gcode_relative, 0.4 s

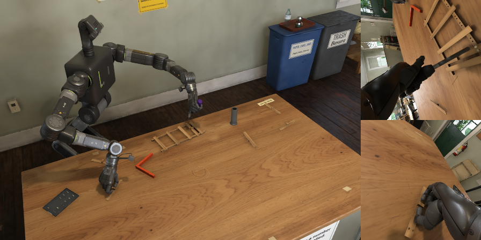R 320 -553 761, 0 0 -100, -10 -99 -1, 9, tips 18 30 107, 18 65 108, 7 43 74, -10 40 66, -21 39 60. L 676 -14 913, 72 -3 -69, 25 94 21, 0, tips 63 -97 79, 21 -34 82, 5 -28 68, -11 -27 64, -29 -45 75. Base. Camera 978 -1519 2001, -22 77 -59, 97 25 -5

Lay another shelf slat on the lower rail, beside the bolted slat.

T1 G91 G1 X-0.3 Y-0.5 Z-1.6 A0.0 B0.0 C0.0 S2.3
T1 M100 (thumb) 0.0 4.4 0.0
T1 M100 (index) 0.5 -5.4 0.7
